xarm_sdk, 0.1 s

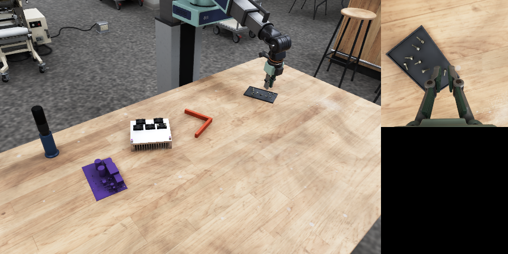R 649 -84 50, -13 14 -98, 18 98 12, 13. Base. Camera 1339 -1187 723, -59 52 -61, 64 77 4
arm.set_servo_cartesian([648.6, -84.1, 49.5, 173.0, -8.7, 170.8])
arm.set_gripper_position(114)
base.move(0.0, 0.0, 0.0)

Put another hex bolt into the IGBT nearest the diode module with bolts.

arm.set_servo_cartesian([650.9, -80.0, 39.4, 172.0, -10.9, 160.3])
